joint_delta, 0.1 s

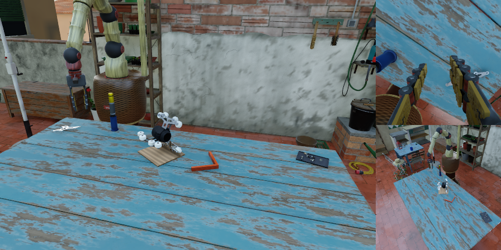R joints -3 7 39 101 0 33 146, 511 29 188, -1 -1 -100, 61 -79 0, 42. Torso joints 273. Base. Camera 1635 923 664, -89 -21 -41, -24 97 2

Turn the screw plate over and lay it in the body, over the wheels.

R517512495489529518449475
